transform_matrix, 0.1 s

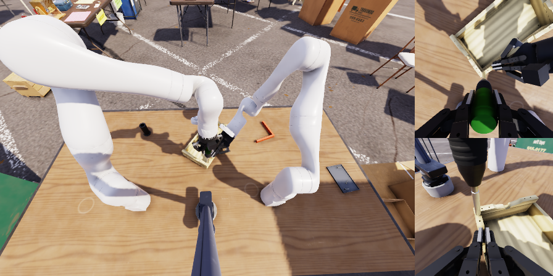R 283 -52 838, -51 60 -61, 76 65 0, 4. L 236 -15 977, 0 0 -100, 34 -94 0, 32. Camera -90 -2 1573, 54 -2 -84, -3 -100 0
right matrix: -0.396 0.761 -0.514 0.283 0.466 0.649 0.602 -0.052 0.791 -0.001 -0.612 0.838; gripper: 0.004
left matrix: 0.941 0.338 -0.002 0.236 0.338 -0.941 0.002 -0.015 -0.002 -0.003 -1.000 0.977; gripper: 0.032

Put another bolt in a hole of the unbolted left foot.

right matrix: -0.399 0.762 -0.511 0.283 0.470 0.648 0.599 -0.053 0.788 -0.001 -0.616 0.838; gripper: 0.007
left matrix: 0.941 0.338 -0.002 0.236 0.338 -0.941 0.005 -0.015 0.000 -0.005 -1.000 0.988; gripper: 0.000
